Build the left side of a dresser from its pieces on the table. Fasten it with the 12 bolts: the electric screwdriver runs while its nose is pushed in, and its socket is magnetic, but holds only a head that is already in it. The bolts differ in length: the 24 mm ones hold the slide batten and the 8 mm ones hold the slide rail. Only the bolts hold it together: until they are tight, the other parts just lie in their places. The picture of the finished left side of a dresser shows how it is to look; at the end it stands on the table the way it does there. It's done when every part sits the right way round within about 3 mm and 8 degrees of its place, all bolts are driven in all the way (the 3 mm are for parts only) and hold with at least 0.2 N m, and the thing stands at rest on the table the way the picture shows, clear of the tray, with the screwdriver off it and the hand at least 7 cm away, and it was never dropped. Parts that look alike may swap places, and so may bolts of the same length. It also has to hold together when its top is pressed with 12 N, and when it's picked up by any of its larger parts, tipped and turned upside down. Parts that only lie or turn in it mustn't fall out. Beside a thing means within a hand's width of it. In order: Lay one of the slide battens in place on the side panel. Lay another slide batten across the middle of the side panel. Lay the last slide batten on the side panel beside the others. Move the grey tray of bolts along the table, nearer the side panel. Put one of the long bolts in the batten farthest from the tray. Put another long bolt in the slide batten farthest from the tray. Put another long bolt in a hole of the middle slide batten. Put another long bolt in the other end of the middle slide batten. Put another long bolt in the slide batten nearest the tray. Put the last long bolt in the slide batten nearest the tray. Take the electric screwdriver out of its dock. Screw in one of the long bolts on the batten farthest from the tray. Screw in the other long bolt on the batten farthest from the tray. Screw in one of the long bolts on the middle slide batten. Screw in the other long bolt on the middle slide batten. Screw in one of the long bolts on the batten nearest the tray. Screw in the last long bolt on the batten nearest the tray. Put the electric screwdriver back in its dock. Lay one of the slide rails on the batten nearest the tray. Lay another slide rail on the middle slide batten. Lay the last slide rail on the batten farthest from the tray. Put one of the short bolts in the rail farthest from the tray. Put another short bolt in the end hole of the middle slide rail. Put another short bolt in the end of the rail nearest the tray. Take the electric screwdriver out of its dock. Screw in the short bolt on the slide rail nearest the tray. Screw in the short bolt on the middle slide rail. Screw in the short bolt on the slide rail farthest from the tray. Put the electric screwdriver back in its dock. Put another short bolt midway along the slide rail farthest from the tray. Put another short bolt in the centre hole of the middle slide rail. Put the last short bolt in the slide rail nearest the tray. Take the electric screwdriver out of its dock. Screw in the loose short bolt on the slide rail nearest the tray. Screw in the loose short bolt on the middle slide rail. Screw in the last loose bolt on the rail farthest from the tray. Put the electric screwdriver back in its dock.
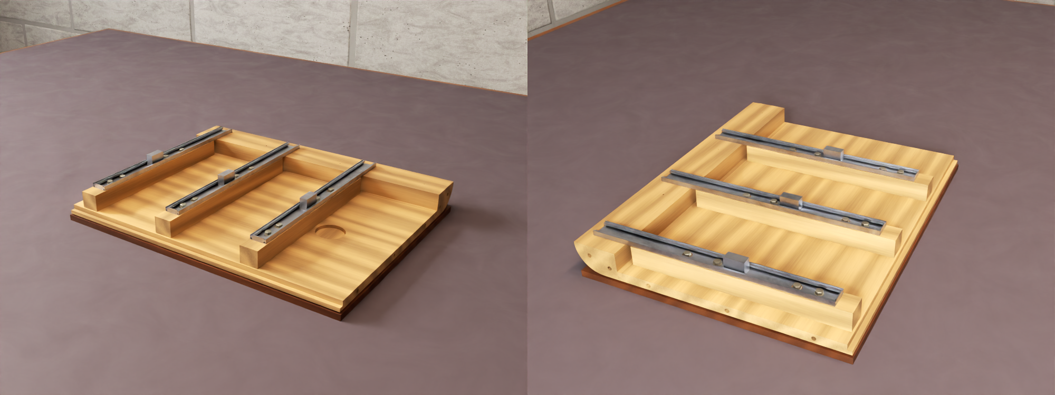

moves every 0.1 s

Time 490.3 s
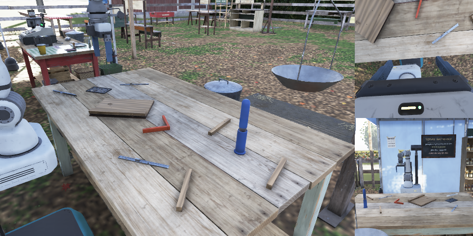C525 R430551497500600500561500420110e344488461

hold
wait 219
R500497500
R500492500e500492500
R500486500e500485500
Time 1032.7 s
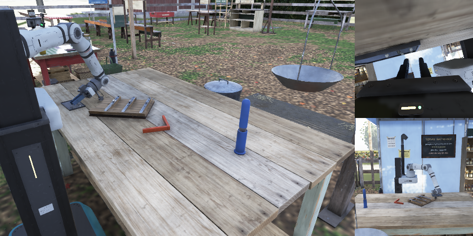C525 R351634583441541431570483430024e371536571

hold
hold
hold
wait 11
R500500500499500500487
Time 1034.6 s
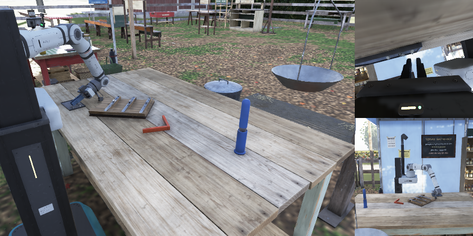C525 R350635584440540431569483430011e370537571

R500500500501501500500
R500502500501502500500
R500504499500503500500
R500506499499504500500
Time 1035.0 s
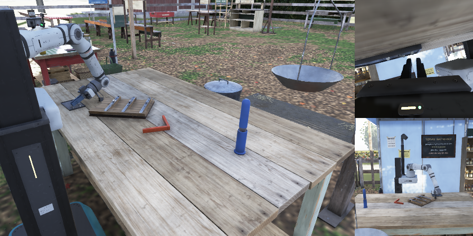C525 R350636584438541433567483428011e371537571

R500507500500504500500
R500506500
R500505500
hold
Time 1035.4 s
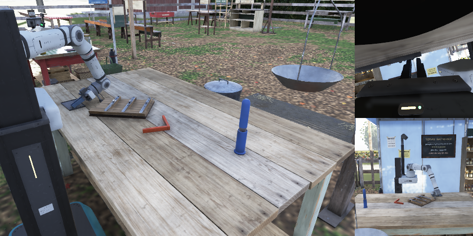C525 R350639584436541435565483426011e372539571

R500502500
hold
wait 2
R500501500500500500500
hold
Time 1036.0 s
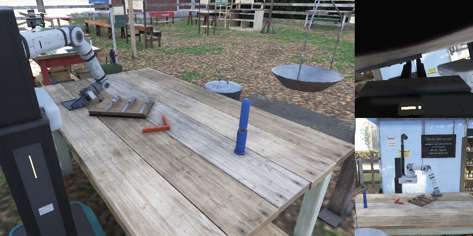C525 R350639584436540435565483426011e372540571

hold
R500501500500500500497
hold
R500501500500500499497
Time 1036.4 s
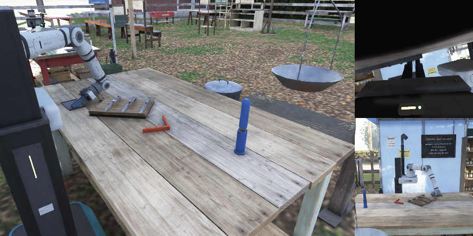C525 R350639584436540435565483426007e372540571

R501500499500500499497
hold
hold
R500500500
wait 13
R500499500
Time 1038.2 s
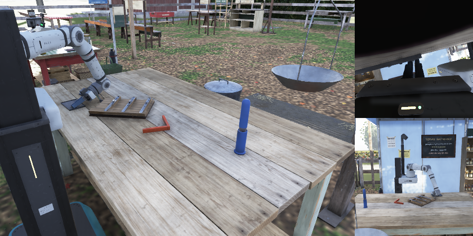C525 R350639584436540435565483426005e372539571

R500497500
R502494500
R505489500502499500500
R511485502504497499500
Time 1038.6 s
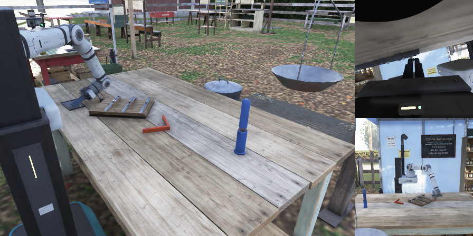C525 R351637584436541435565484426005e373537570

R519483504506495498500
R528484505509493497500
R536484508512490496500
R540484509513489495500
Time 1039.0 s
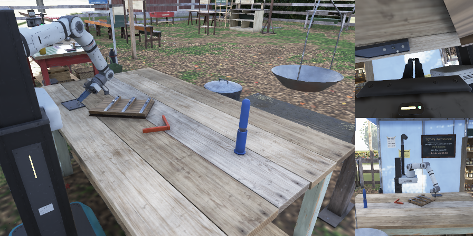C525 R360631585443550435570489430005e376527568

R543485509514489494500
R544487509514489495500
R543489509514489495500
R542492509514489494500
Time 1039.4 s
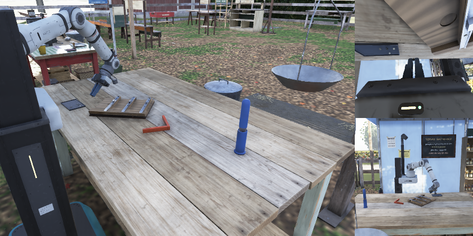C525 R381624590459569440582498442005e380518564

R542493510514489494500
R543495511513489495500
R543497512514489495500
R543500512514490495500
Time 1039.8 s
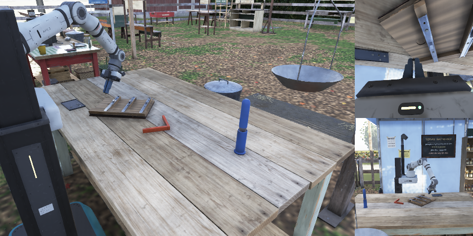C525 R400622595474583450590502456005e385512560

R542500512514490495500
R541502513514489495500
R542503513514489494500
R542504512514490494500
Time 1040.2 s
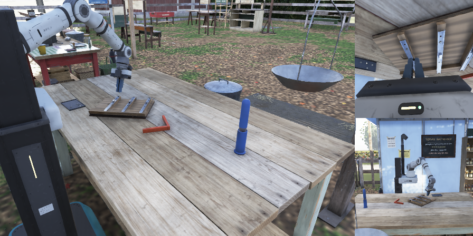C525 R418623600487593466596503472005e390510557

R541506510514490495500
R536508509512491496500
R528509507510493496500
R519509505507495497500
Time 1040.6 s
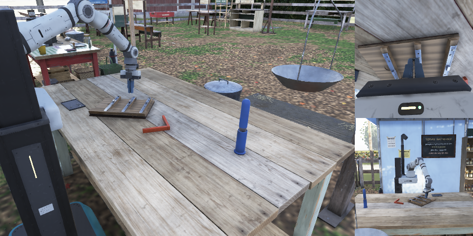C525 R434626604496598482599501485005e395511554

R510507502
R504505501501499499500
hold
hold
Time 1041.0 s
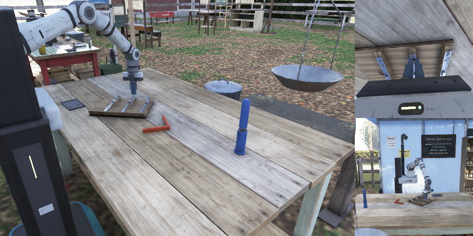C525 R436628605499599485599500488005e397512553

hold
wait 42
R500501499
R499502498
R499503497
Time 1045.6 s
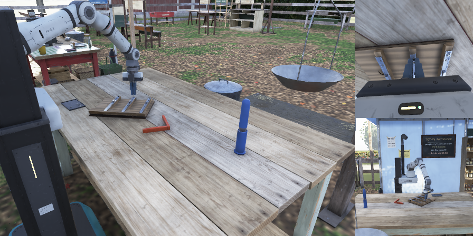C525 R436629604498599485599500487005e397512553

R499503497
R500504497
R500504497
R499504497
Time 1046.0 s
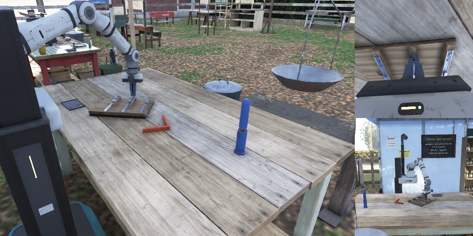C525 R436630603498599485599500488005e397512553

R499503498
R500503499
R500503499
R500502500
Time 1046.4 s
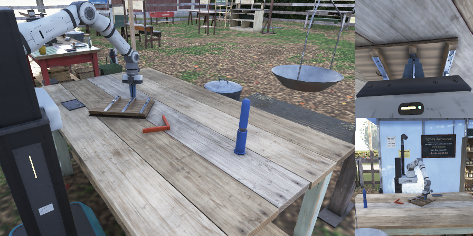C525 R436632602498599485599500488005e397513553

R500502500
R500502500
R500502500
R500502500
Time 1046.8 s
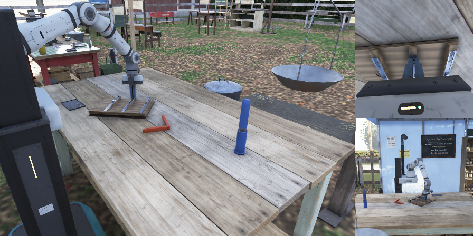C525 R436633602498599485599500488005e397513554

hold
hold
hold
hold
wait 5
